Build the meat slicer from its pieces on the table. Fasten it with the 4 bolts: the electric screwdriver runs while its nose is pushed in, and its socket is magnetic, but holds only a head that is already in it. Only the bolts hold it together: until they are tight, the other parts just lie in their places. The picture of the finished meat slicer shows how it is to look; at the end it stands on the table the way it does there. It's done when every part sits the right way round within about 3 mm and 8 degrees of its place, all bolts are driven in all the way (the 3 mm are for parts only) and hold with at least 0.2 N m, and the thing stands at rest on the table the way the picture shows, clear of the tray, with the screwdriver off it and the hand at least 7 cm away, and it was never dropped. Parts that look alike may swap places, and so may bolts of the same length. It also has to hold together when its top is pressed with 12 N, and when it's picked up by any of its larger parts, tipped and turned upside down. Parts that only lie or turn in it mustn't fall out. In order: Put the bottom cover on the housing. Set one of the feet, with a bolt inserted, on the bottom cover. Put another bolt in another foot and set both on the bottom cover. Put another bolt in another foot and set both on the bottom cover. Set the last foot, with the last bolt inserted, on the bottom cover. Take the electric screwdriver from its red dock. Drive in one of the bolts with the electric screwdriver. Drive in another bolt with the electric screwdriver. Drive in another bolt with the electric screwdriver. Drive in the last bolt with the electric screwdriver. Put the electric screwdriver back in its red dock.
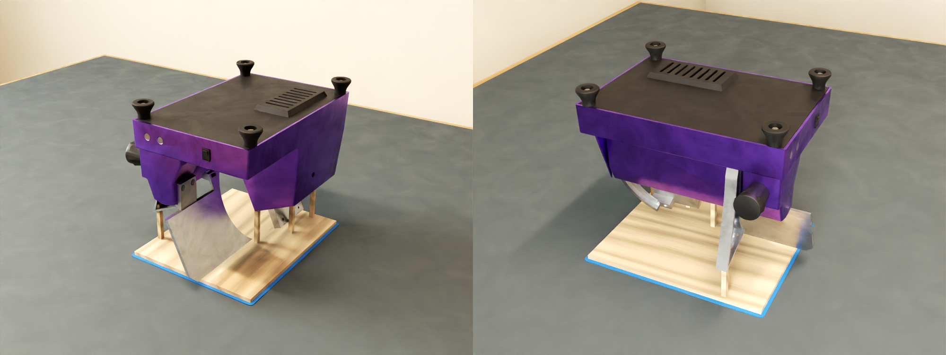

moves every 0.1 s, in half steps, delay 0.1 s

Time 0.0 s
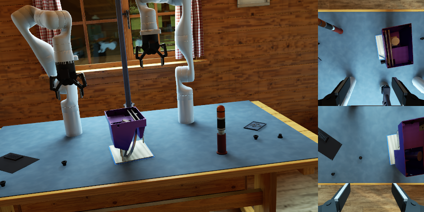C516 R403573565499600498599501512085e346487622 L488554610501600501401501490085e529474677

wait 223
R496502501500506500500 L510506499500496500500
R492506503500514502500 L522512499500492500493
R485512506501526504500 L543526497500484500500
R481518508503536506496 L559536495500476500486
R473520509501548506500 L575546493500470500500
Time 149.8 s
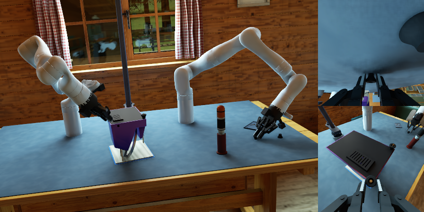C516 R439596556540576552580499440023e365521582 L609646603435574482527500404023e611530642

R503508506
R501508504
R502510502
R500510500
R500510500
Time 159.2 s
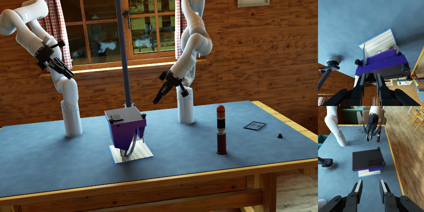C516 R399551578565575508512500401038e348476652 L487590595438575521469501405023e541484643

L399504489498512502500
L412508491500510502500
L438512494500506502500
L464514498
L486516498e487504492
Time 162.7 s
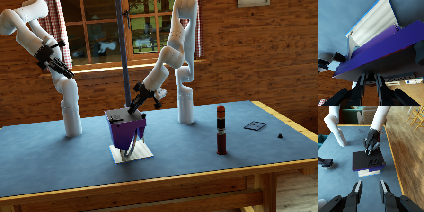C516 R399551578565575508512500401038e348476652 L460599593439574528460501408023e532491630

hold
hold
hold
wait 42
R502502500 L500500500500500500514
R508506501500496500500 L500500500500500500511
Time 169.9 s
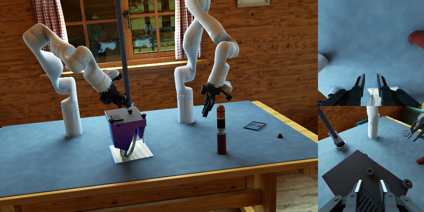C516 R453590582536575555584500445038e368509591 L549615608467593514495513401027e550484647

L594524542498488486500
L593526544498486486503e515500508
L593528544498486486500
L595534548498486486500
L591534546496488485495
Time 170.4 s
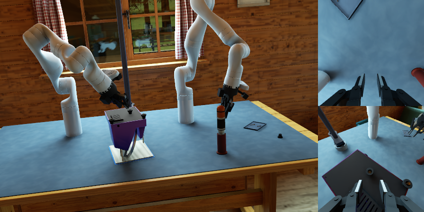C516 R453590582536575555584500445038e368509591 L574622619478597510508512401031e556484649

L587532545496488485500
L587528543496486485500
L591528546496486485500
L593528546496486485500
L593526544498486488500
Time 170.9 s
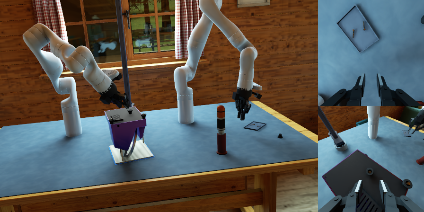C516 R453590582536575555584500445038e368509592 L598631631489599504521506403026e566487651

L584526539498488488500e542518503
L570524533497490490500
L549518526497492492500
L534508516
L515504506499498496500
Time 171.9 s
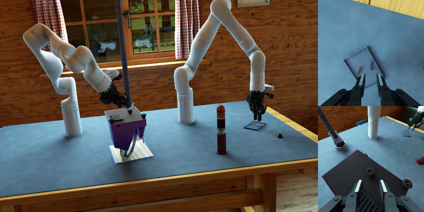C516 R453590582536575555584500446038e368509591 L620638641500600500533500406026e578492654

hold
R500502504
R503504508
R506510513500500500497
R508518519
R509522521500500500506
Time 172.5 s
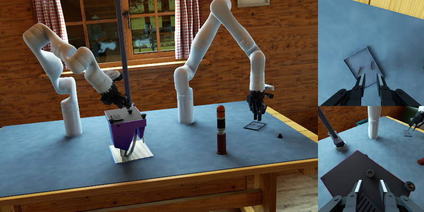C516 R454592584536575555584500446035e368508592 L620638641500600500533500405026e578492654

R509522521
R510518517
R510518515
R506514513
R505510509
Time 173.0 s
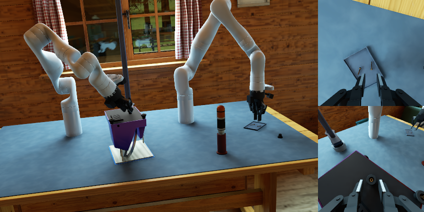C516 R457597589536575555584500446034e369508592 L620638641500600500533500405026e578492654

hold
R502502502
R500500500500500500466
R500500500
hold
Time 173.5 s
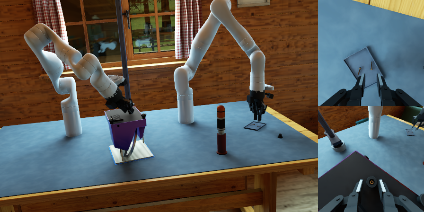C516 R457598590536575555584500446033e369508592 L620638641500600500533500405026e578492654

hold
hold
hold
hold
hold
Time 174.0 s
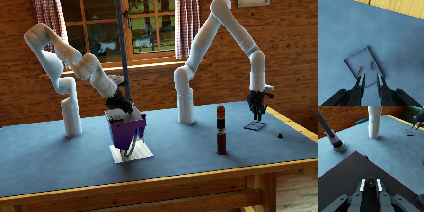C516 R457598590536575555584500446023e369508592 L620638641500600500533500405026e578492654

hold
hold
hold
hold
hold
hold
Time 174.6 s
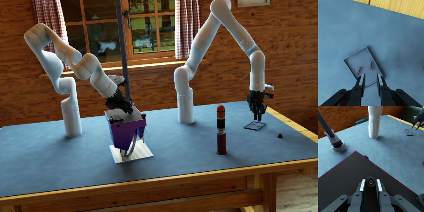C516 R457598590536575555584500446023e369509592 L620638641500600500533500405026e578492654

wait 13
L500504500500500500495
L498510498
L494522497502502502489
L495530495
L494532497
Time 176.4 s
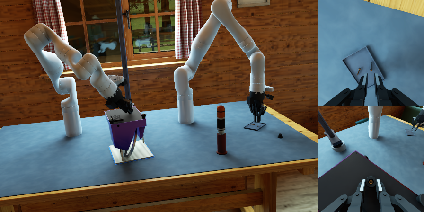C516 R457598590536575555584500446023e369509592 L620640641499600500532501405012e579493653

L494524499
L498518500
L500516498
L502512500500500500503
L502506500
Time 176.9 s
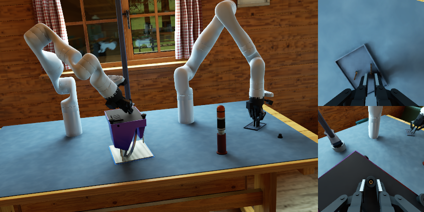C516 R457598590536575555584500446023e369509592 L619646641499600501532501405013e583496651

L502504500
L502504498500500500496
hold
hold
hold
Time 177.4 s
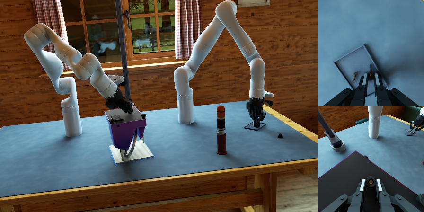C516 R457598590536575555584500446023e369509592 L619647640499600500531501405010e584497651

hold
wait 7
L500502502500498500500
L500500500500496500500
L502498498500494500500
L502496496500494500500
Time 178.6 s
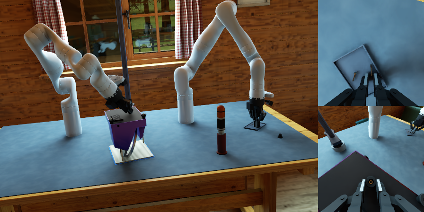C516 R457598590536575555584500446023e369509592 L619647640499600500533501406011e584497651

L502496496500494500500
hold
hold
L502502500500500500490
hold
hold
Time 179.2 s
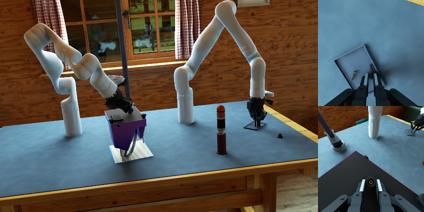C516 R457598590536575555584500446023e369509592 L619646640499600500536501407011e583496651

L500502500
hold
hold
hold
hold
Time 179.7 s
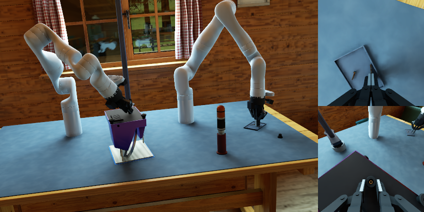C516 R457598590536575555584500446023e369509592 L620645640499600500536500407000e583496651

R500500500 L500500500500500500500
hold
hold
hold
hold
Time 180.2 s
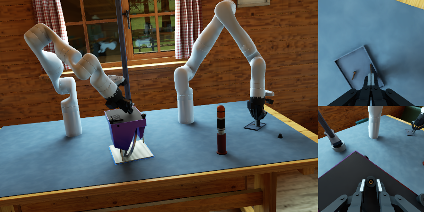C516 R457598590536575555584500446023e369509592 L620645640500600500536500407000e582496651

hold
hold
L500504502
L502508502
hold
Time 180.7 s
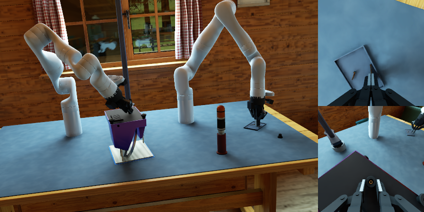C516 R457598590536575555584500446023e369508592 L620645640500600500536500407000e583496651

L500510504
hold
hold
hold
hold
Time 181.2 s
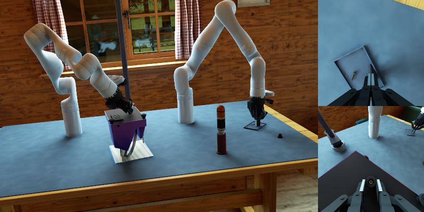C516 R457598590536575555584500446023e369508592 L620645640500600500536500407000e583496651

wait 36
L498508502
hold
hold
hold
hold
hold
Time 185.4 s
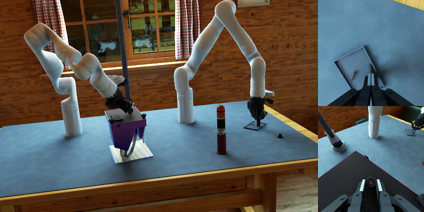C516 R457598590536575555584500446023e369508592 L620645640500600500536500407000e583496651

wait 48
R500498500
R500494500
R500488500 L498504502
R502478502 L498502500
R500468502500502500500 L498496500
R500458500500506500500 L500486500
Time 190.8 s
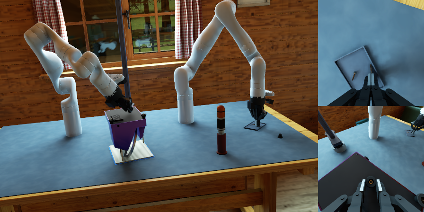C516 R457596590536575555584500445023e369507593 L620645640500600500536500407000e583496651

R497450494500516502500 L502476500500502500506
R495438491498528504500 L501472504500506500500
R493428489496542503500 L498474514500516502512
R493418489496552501500 L501476524500526500500
R493410489498558500500 L502484531500534500509
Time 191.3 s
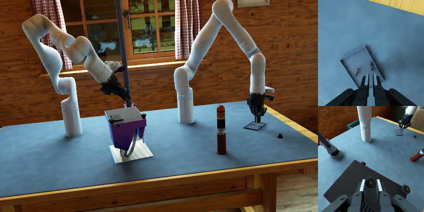C516 R456581589544577546571501430023e364496604 L620640641499600500531500405013e580493654

R492404487500562498500 L502492534500538500500
R492408487500558496500 L500498532502534500500e513494542
R491420489501552494500 L499500522502524500504
R495438493503542494500 L501500512500514500500
R499456496500528496500
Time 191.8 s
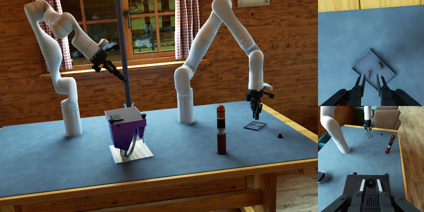C516 R453556585564576515522500403023e358478641 L620638649500600501501501400026e581490665

R500476496500516498500
hold
R500498500
hold
hold
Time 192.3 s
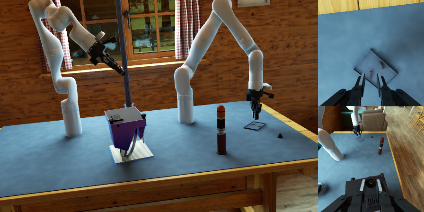C516 R452551585566575508512500401023e358476646 L620638649499600500500500400026e581490665

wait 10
L500500500500500500495
L500504500e505502507
L500510498500502500486
L500520498e521512507
L500528498500502500500
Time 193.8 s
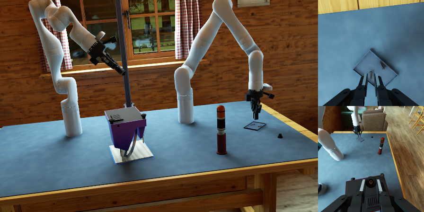C516 R453551585566575508512500401023e358476646 L620639649499600501499501400011e582491666

L500530498500502500500e530518506
L500526498
L500522500
L502516502500500500503
L502512500500500500503
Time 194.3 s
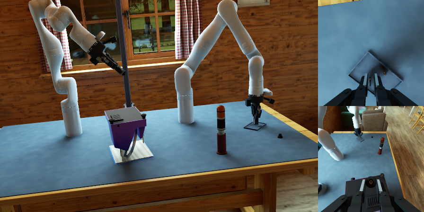C516 R453551585566575508512500401023e358476646 L620646649499600501498501400012e589495666

L502506500500500500503
L500502500500500500495
L500504502500500500494
L500504502500500500494
hold
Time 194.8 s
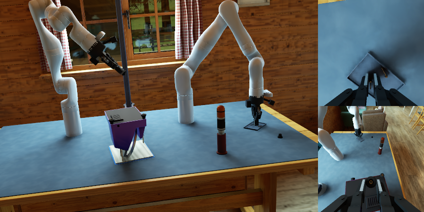C516 R453551585566575508512500401023e358476646 L621647649499600501498501400009e590496666

L500500500
hold
hold
L500500500500500500505
hold
hold
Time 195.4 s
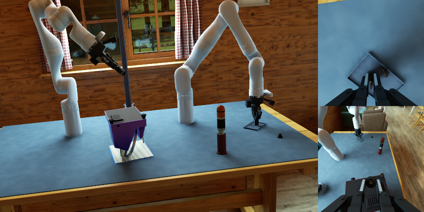C516 R453551585566575508512500401023e358476646 L621647649499600501498501400009e590496666

hold
L498502502500500500497
L496498501
L496498501500500500496
L500504500
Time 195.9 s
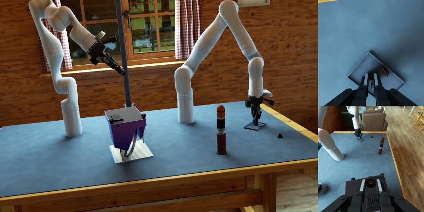C516 R453551585566575508512500401023e358476646 L620647649499600501498501400010e590496666

hold
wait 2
L500504500500500500504
hold
hold
L500498500500500500495
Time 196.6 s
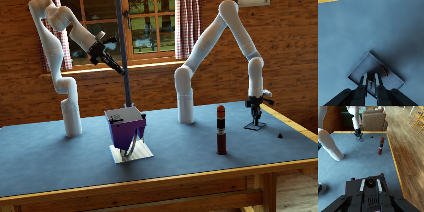C516 R453551585566575508512500401023e358476646 L620647649500600500498500400014e590495666

hold
L500504500500500500497
hold
hold
hold
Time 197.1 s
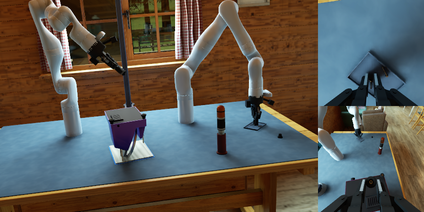C516 R453551585566575508512500401023e358476646 L620647649499600500498500400011e590495666

hold
hold
hold
L500502500
L500500500500500500495
L500500500500500500495
L500500500500500500495
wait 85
L500498500
L500492500
L500484498
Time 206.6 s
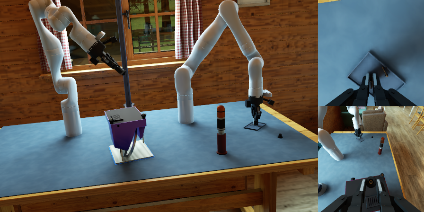C516 R453551585566575508512500401023e358476646 L620647649499600501498501400006e589495666

L500478498
L496474498500498502500
L493468493500494504500
L480464485501484508500
L463462475501474512500
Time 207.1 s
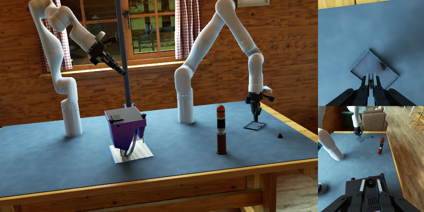C516 R453551585566575508512500401023e358476646 L620641648498600500500500400006e585492668

L446458465502464516500
L434458460503458521500
L435456458505454523500
L437454458505452523500
L435450458507452523500
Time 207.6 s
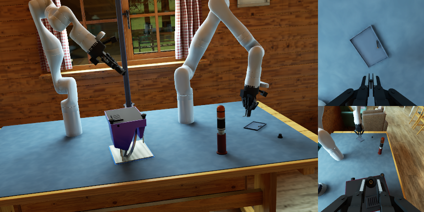C516 R453551585566575508512500401023e358476646 L606629640483599500532505406006e577488665

L431450455509454525500
L431448455511454526500
L431448453513454526500
L431448455515456526500
L431450455515458524500e476496479
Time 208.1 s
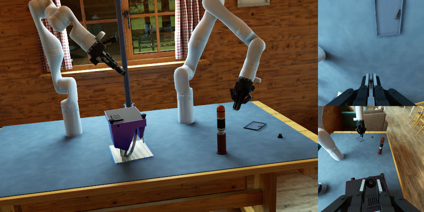C516 R453551585566575508512500401023e358476646 L586614627462592497568526432006e569485661

L431452457517460524500
L433454455519460525500
L435454458521460525500
L434452460523460525500
L432452463525462527500
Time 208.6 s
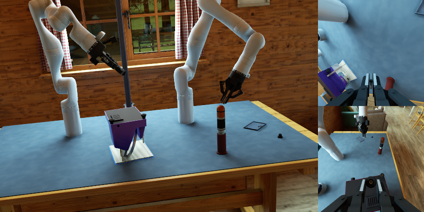C516 R453551585566575508512500401023e358476646 L570603616447584495579548463006e564484657

L429454469525462527500
L427456473527462526500
L424452478529464526500
L424450480531466528500
L426450483531468528500
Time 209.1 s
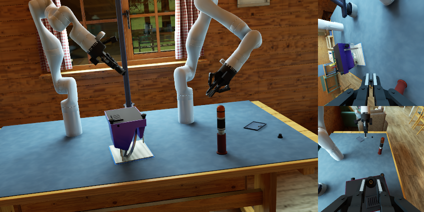C516 R453551585566575508512500401023e358476646 L551590608431572493572569505006e559483655

L426450483533470526500e477496491
L426450483533472526500
L426452481533472526500
L426454481535474527500
L426454479537476527500
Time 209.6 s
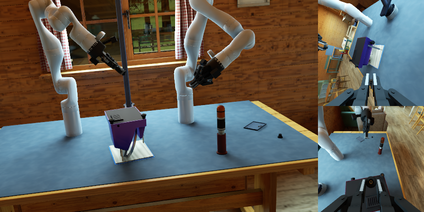C516 R453551585566575508512500401023e358476646 L531577604418556492547576545006e554482654

L428454477537478527500
L428452477537480527500
L426452479537480525500
L424452480539482525500
L424450480539484527500
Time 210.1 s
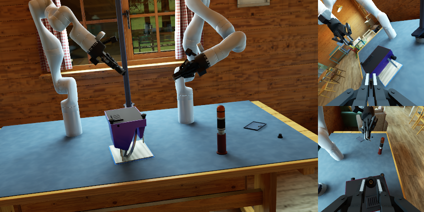C516 R453551585566575508512500401023e358476646 L511564598408539491519562576006e549481653

L424452480541484527500
L424450480541486525500
L426448481541488525500
L426448483541490527500
L427454485541492527500
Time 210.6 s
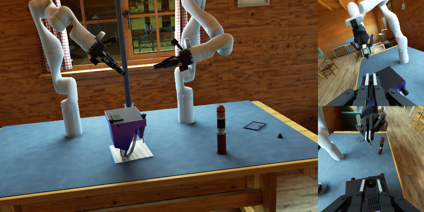C516 R453551585566575508512500401023e358476646 L489549593402519491496526597006e543480652

L427462487535494523500
L429474487528494518500
L429486487517496512500
L435500488509498507500
L445510491504498502500
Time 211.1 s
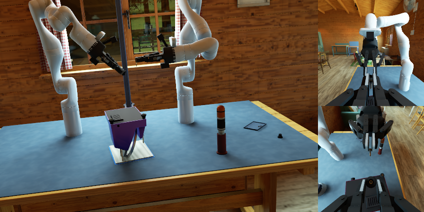C516 R453551585566575508512500401023e358476646 L471541589401506490490500599006e539481651

L456512495
L470510496
L482508498
hold
hold
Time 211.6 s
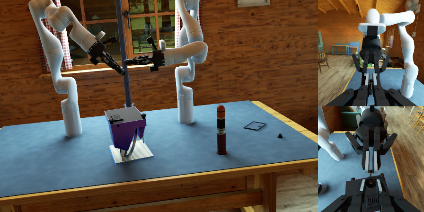C516 R453551585566575508512500401023e358476646 L460543588401505489489498599006e536481649

hold
hold
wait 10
L498500500
L494500497
L490502497
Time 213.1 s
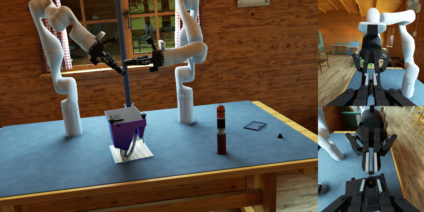C516 R453551585566575508512500401023e358476646 L460543588401505489489498599006e536481649

L488506497
L490510497
L494512499
L498510502
L500508502
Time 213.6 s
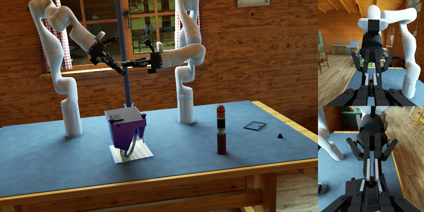C516 R453551585566575508512500401023e358476646 L458545587401505489489498599006e536482647

L500508500
L500508500
L500506500
hold
hold
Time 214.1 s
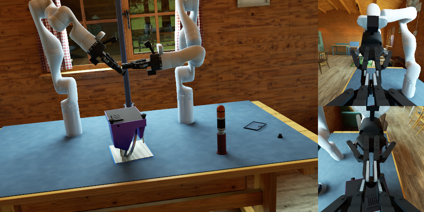C516 R453551585566575508512500401023e358476646 L458547588401505489489498599006e536482646

hold
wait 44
L500500500500500500504
hold
hold
hold
